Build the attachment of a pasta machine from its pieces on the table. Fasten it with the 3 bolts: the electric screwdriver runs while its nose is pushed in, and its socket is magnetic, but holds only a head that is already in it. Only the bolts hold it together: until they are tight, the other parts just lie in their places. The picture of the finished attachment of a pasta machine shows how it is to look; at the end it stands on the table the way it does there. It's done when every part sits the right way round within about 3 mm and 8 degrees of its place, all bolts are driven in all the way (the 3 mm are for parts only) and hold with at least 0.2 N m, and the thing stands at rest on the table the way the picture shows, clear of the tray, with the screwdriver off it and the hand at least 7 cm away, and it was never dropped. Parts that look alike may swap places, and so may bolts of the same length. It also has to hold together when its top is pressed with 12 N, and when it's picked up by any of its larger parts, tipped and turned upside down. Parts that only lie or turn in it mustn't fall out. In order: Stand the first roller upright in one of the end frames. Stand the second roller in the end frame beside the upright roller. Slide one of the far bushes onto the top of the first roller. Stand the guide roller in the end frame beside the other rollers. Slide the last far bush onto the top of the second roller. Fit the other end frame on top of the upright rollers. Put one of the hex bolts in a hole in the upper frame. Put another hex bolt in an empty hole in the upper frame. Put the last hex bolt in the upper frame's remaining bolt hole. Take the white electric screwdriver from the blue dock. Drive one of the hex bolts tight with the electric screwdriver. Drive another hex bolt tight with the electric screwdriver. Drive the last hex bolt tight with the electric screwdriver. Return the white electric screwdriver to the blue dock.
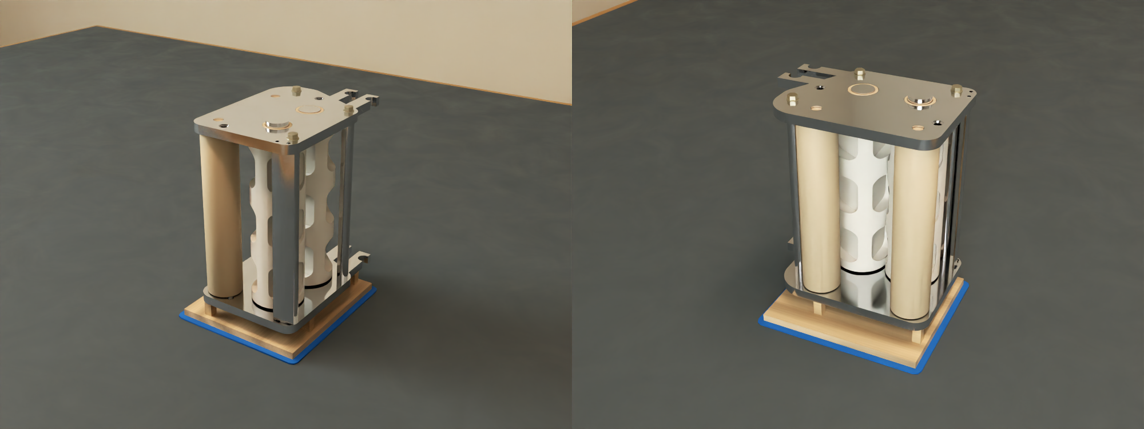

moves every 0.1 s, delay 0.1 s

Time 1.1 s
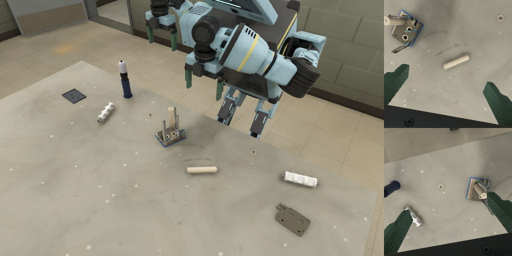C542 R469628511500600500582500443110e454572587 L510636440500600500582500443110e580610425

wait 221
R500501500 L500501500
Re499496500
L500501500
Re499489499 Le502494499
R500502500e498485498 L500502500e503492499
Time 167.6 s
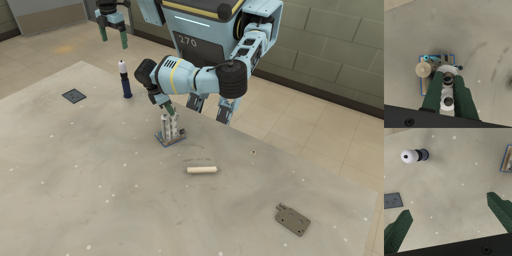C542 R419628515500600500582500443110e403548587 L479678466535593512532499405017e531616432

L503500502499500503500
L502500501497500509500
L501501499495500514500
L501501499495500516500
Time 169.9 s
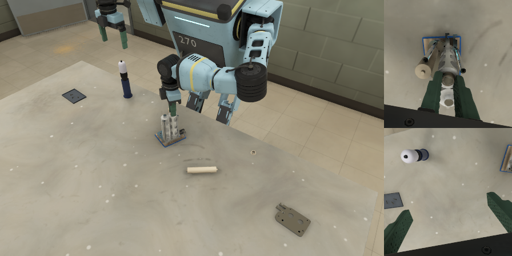C542 R419628515500600500582500443110e403549587 L479680467500600500532500405025e546616427

hold
L500499500
L500497500
L500492500
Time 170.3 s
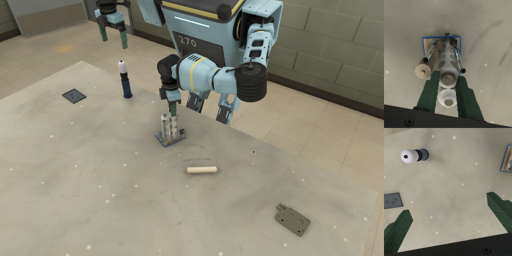C542 R419628515500600500582500443110e403549587 L479680467500600500532500405025e546616427

L501486499
L501481500
L500479501
L499480500
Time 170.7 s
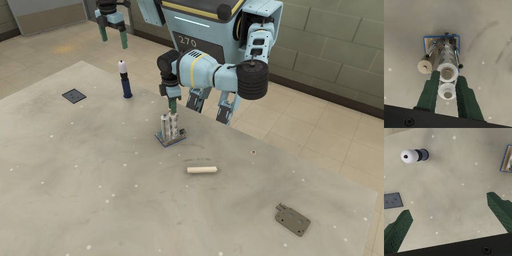C542 R419628515500600500582500443110e403549587 L480673467500600500532500405025e546612426

L500485500
L500491500
L500496500
hold
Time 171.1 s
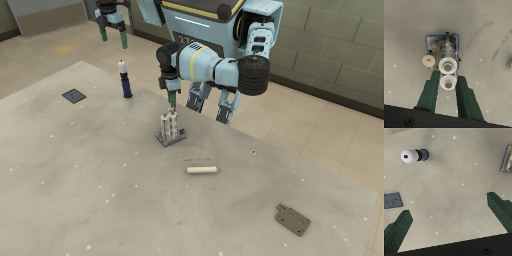C542 R419628515500600500582500443110e403549587 L480668467500600500532500405025e546609426

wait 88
L500500500500500500505
L500500499500499500500
L501500498500496501510
L503500496500493501500
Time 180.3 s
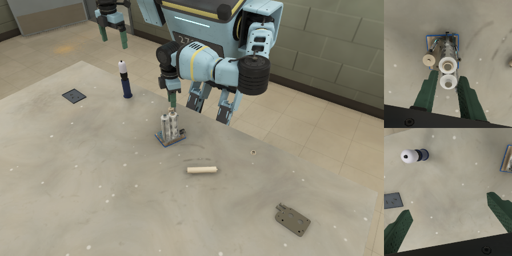C542 R419628515500600500582500443110e403549587 L480667466500600500534500406034e547609426

L504500495500489502504
L505500493500485502500
L506501491500483503504
L507501490501482503500
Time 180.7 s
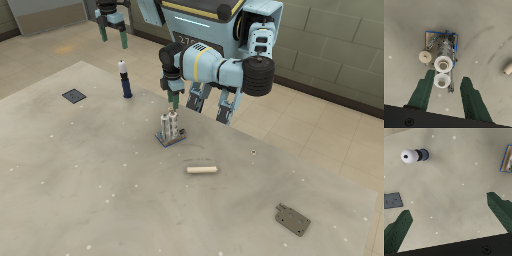C542 R419628515500600500582500443110e403549587 L481667464498600500548501412039e550610425

L507500489501481503504
L507500489501481503500
L507500490501481503504
L507501490501481503500e517499499
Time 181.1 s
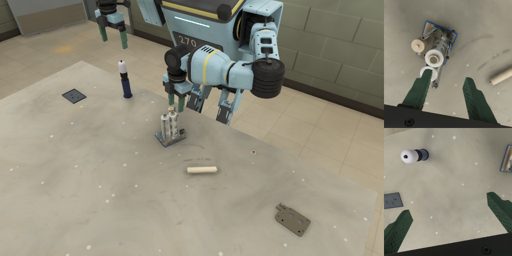C542 R419628515500600500582500443110e403549587 L485668459493600500572505431050e559611424

L507501489502481503503
L508501488502482503500
L508502488502482503504
L508501488502481503500
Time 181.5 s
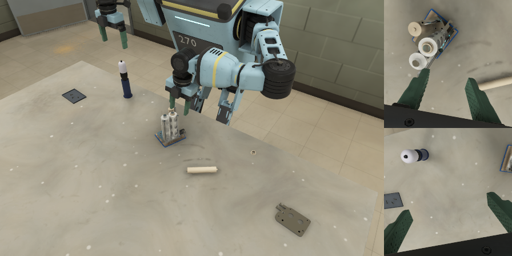C542 R419628515500600500582500443110e403549587 L488668455489599500587510451054e565611424

L508501488502481503504
L508501488503482503500
L508502488503482503503
L508502487503481503500
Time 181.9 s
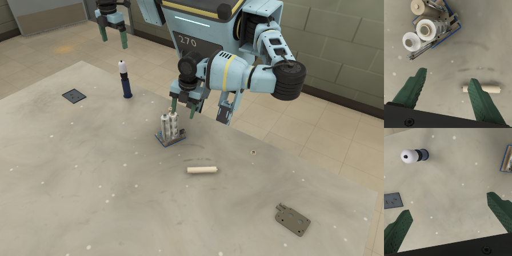C542 R419628515500600500582500443110e403549587 L491668450484599500596515478062e573613425

L508502488503481503504
L508503488503482504500
L508503488504482504504
L509503487504482503500e517499503
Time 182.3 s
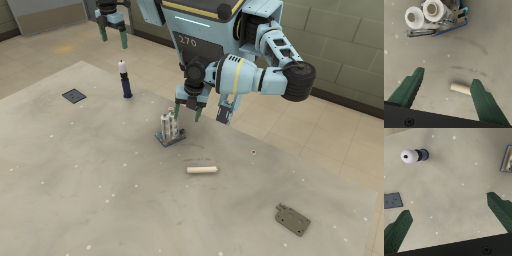C542 R419628515500600500582500443110e403549587 L495670444480598499598520506069e581614426

L509503487504482503500
L509504488504482503500
L509504488504482503500
L509505488505482503500
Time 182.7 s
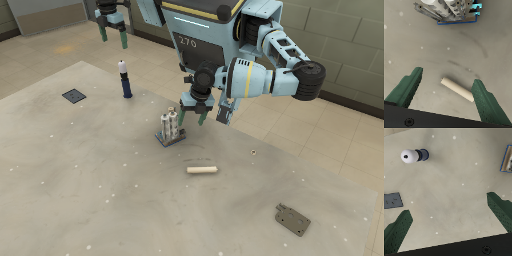C542 R419628515500600500582500443110e403549587 L498671439475597499591524534073e589615428

L508505487505482503505
L508506487505482503500
L507506488505482504500
L508506489506482504497
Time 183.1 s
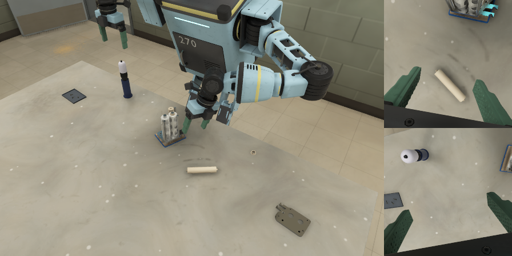C542 R419628515500600500582500443110e403549587 L502673433471596499577524559078e595616430

L508506488506482503500
L508507488506482503507
L508507489506482503500
L507508490506483503500
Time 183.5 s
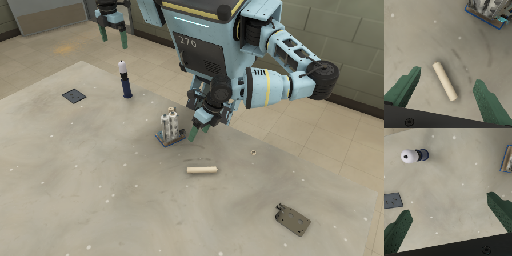C542 R419628515500600500582500443110e403549587 L506676428466594499557521579078e601618433

L507509489506483504500
L507510489507482504500e509499505
L507510489507482503500
L507510489507483503500
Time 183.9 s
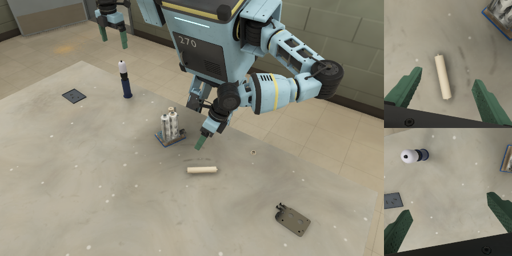C542 R419628515500600500582500443110e403549587 L509680424462592499533515593075e606618435

L507512490507483503500
L506511491507484503500
L505510493506486503500
L504508495504490502500
